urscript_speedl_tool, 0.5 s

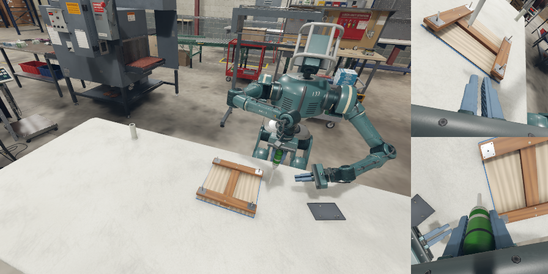R 341 570 674, 0 100 0, -92 0 39, 31. L 487 711 702, -88 42 23, 8 -33 94, 7. Base. Camera 1595, 2 56 82, 100 -4 0

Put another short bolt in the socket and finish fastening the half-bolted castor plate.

speedl(in_tool([0.152, 0.120, 0.049, 0.01, 0.01, -0.98]), a=5) # right
rq_move(255) # right
speedl(in_tool([-0.032, -0.035, -0.052, 0.35, -0.42, -1.02]), a=5) # left
rq_move(235) # left
set_base([0.000, 0.000, 0.000])
